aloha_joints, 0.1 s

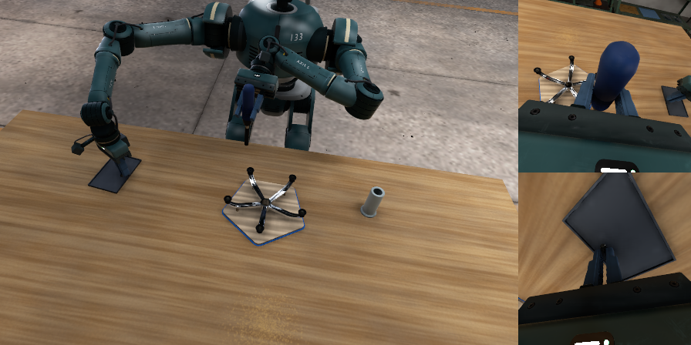R joints 99 58 -114 74 -73 73 45, 526 -402 21, 3 14 -99, -56 -82 -14, 7. L joints 90 11 -76 121 33 -106 -96, 454 -41 246, 87 -15 -47, -18 -98 -1, 31. Torso joints 258. Base. Camera 1185 67 808, -68 -5 -73, -15 99 6
[1.567, 0.194, -1.320, 2.117, 0.576, -1.844, -1.680, 0.28, 1.734, 1.008, -1.987, 1.284, -1.267, 1.267, 0.791, 0.06, 0.258, 0.000, 0.000, 0.000]

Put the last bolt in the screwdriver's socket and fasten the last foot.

[1.568, 0.194, -1.319, 2.117, 0.576, -1.845, -1.681, 0.00, 1.726, 1.004, -1.987, 1.280, -1.267, 1.259, 0.789, 0.08, 0.258, 0.000, 0.000, 0.000]
